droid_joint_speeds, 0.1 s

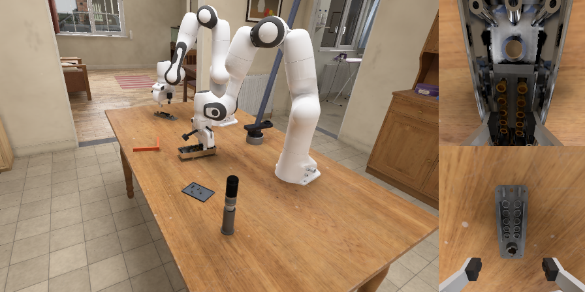R joints -21 1 -16 163 0 17 21, 348 -578 96, 0 0 -100, -85 -53 0, 78. L joints 48 19 1 144 -6 19 52, 356 22 50, 0 5 -100, -5 -100 -5, 32. Camera 879 1028 630, -47 -76 -45, -87 50 6

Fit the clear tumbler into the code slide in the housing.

[0.00, 0.00, 0.00, 0.00, 0.00, 0.00, 0.00, 0.02, 0.01, -0.01, 0.01, -0.01, 0.00, 0.03, 0.01, 0.61]
